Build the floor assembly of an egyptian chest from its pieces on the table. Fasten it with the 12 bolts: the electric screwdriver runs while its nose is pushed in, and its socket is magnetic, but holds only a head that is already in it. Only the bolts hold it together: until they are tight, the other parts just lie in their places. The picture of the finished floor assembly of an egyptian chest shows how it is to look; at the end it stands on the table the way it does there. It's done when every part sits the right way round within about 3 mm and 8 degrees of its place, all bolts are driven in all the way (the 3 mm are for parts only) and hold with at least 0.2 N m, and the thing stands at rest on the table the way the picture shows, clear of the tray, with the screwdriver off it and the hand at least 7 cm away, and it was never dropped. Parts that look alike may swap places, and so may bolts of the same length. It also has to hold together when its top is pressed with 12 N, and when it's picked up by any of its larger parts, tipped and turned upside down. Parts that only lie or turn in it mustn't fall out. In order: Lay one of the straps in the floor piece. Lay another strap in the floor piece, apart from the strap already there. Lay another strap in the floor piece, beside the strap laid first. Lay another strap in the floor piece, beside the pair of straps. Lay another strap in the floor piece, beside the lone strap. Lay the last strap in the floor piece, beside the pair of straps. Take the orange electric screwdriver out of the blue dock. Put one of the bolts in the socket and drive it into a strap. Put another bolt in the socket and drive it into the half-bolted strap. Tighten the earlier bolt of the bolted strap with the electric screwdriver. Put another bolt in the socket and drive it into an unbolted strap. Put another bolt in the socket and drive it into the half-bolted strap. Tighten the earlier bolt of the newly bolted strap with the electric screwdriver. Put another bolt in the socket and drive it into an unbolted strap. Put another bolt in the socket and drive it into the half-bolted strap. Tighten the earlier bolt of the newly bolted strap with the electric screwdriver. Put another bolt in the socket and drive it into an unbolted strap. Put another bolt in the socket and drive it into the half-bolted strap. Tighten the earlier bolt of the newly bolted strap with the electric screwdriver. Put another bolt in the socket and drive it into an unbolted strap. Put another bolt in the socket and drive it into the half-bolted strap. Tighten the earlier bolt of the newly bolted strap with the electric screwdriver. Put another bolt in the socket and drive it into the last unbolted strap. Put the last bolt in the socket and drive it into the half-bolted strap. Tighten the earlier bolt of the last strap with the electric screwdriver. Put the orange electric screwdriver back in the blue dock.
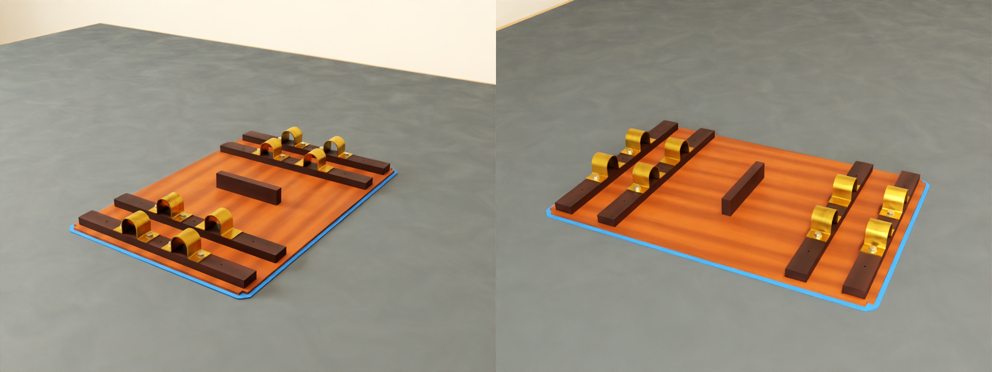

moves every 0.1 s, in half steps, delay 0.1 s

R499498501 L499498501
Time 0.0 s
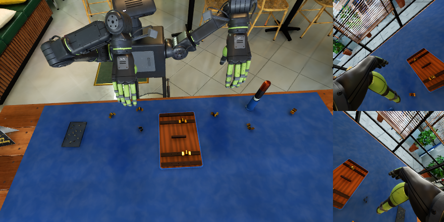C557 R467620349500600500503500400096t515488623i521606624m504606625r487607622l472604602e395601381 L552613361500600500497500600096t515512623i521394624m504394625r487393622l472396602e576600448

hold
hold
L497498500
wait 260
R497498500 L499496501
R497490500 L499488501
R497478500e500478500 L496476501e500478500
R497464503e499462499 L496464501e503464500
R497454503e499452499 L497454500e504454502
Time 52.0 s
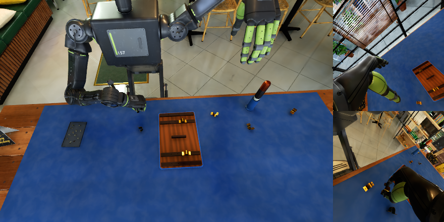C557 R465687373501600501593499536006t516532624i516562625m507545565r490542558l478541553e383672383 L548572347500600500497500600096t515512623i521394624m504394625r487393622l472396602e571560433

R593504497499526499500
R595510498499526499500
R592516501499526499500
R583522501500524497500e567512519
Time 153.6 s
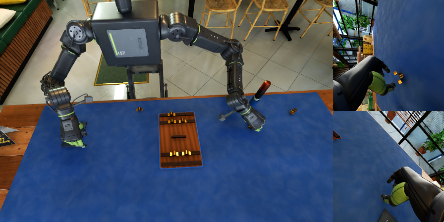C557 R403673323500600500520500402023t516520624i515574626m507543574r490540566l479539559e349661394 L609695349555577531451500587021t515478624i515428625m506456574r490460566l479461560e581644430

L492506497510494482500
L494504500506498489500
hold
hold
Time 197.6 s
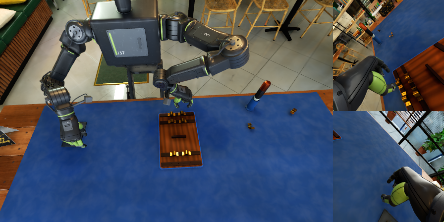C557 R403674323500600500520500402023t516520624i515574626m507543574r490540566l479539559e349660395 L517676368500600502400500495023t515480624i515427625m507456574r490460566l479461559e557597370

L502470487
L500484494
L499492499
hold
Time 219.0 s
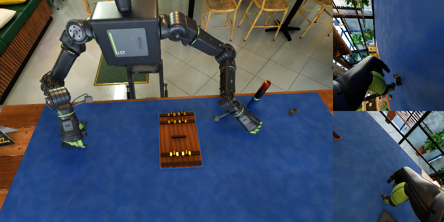C557 R403673323500600500520500402023t516520624i515574626m507543574r490540566l479539559e349660395 L609696348573564524468500595021t515478624i515428625m506456574r490460566l479461560e577652434

L499496501
hold
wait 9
L501500501
L504506504500498500500
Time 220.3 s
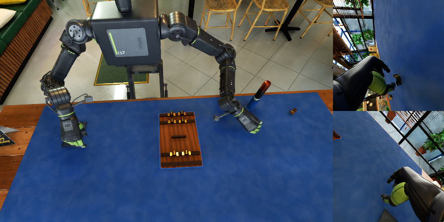C557 R403673323500600500520500402023t516520624i515574626m507543574r490540566l479539559e349660395 L609696348573564524468500595021t515478624i515428625m506456574r490460566l479461560e577651434

L510514507
L511520509499498499500
L511520509
L510518507
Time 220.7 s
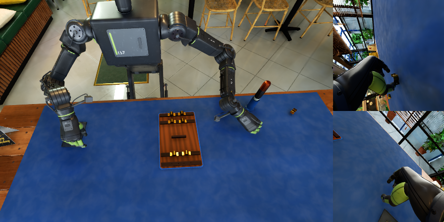C557 R403673323500600500520500402023t516520624i515574626m507543574r490540566l479539559e349660395 L611699349573564525467500594021t515478624i515428625m506456574r490460566l479461560e576652434

L507512504
L503506503
L499502501
L499498501e504494499
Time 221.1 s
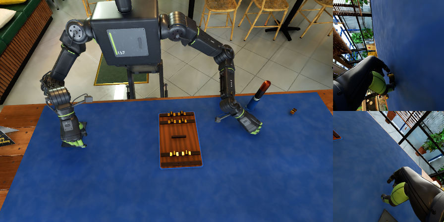C557 R403673323500600500520500402023t516520624i515574626m507543574r490540566l479539559e349660395 L613703350573564525467501594021t515478624i515428625m506456574r490460566l479461560e575653435

hold
hold
hold
hold
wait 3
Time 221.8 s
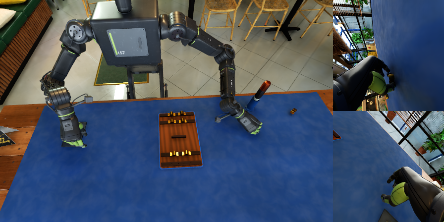C557 R403673323500600500520500402023t516520624i515574626m507543574r490540566l479539559e349660395 L613703350573564525467501594021t515478624i515428625m506456574r490460566l479461560e576653435

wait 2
Lt500492500i500508500
Lt500498500i500503500
Lt500494499i500506499m500500497r500499498l500500498
Lt500494499i500506499r500500497l501500497
Lm500500497
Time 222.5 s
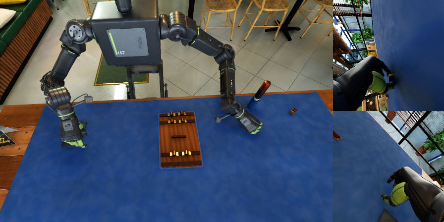C557 R403673323500600500520500402023t516520624i515574626m507543574r490540566l479539559e349660395 L613703350573564525467501594013t515473624i516434625m506456573r490460564l479461559e576653435

Lm500500497r500500497l501499497
Lt500497500i500503499m500500497r500500497
Lt500497500m500500497l500500498
Lt500496499i500503499m500500497r500499498l500500498
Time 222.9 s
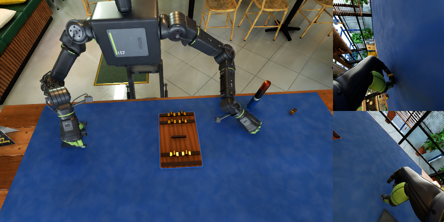C557 R403673323500600500520500402023t516520624i515574626m507543574r490540566l479539559e349660395 L613703350573564525467501594007t515469624i515438624m506456568r491460561l479460555e576653435

Ll500499498
Lm500499498r499499498
Li500504500r499499499l500499499
hold
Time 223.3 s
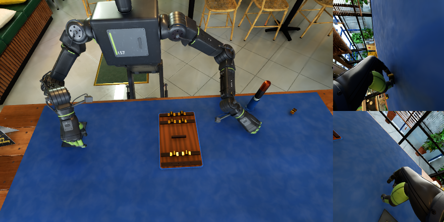C557 R403673323500600500520500402023t516520624i515574626m507543574r490540566l479539559e349660395 L613703350573564525467501594007t515468623i515437624m506456566r490459559l479459553e576653435

hold
Lt500496500i501505499
hold
Lt500495499
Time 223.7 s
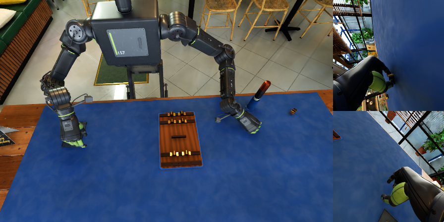C557 R403673323500600500520500402023t516520624i515574626m507543574r490540566l479539559e349660395 L613703350573564525467501594007t515468624i516438625m506455565r490458558l479459553e576653435

Lt501494499i501506499
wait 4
Li500506498
hold
hold
hold
Li501505499
Lt500498499i500502499
Lt500501500i500499500
Lt500503500i500498500
Lt500505500i500496500
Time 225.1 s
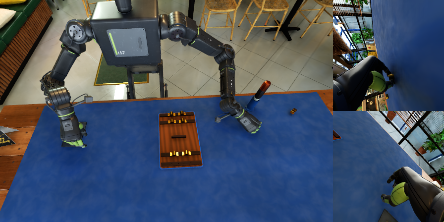C557 R403673323500600500520500402023t516520624i515574626m507543574r490540566l479539559e349660395 L613703350573564525467501594008t515469624i515437625m506455565r490458558l479459553e576653435

Li500496500
Lt500503500m500500502r500500502l500500502
Lm500501505r500502503l500500503
Lm500500504r500503504l500500503
